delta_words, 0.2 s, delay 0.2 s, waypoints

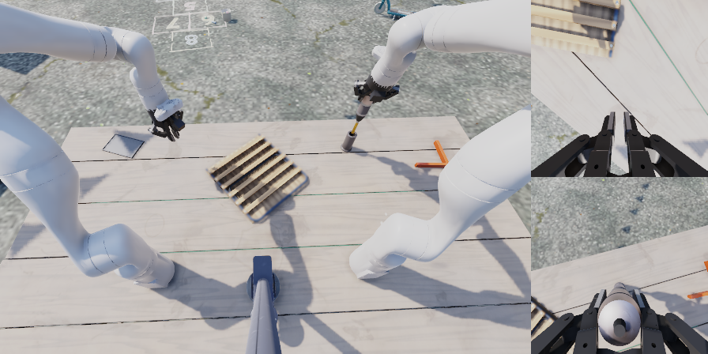R 348 541 647, 10 90 42, 97 -1 -23, 37. L -325 631 563, 0 100 0, -62 0 -78, 12. Camera 811, 0 85 52, 100 0 0

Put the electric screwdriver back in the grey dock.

R down 47 tipaway 0 close 10 L right 0 tipaway 0
